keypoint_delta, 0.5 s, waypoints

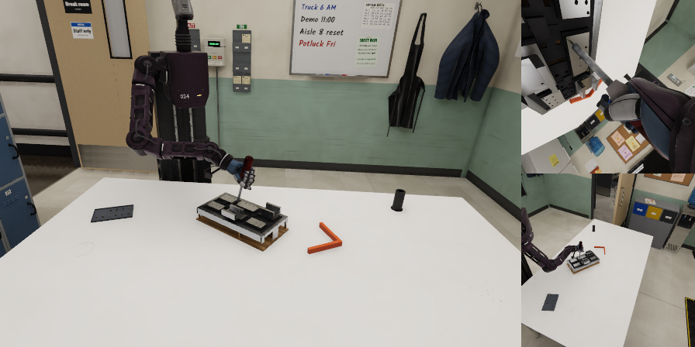R -22 502 1020, 52 24 -82, 70 42 57, 0, tips 31 53 86, 16 28 62, 5 27 63, -7 23 60, -17 22 60. Base. Camera 671, 1 41 91, 100 -2 0

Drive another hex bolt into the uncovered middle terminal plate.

R501500501501500500501499500t498510494i501510481m500510483r498512481l499512478 B500500500
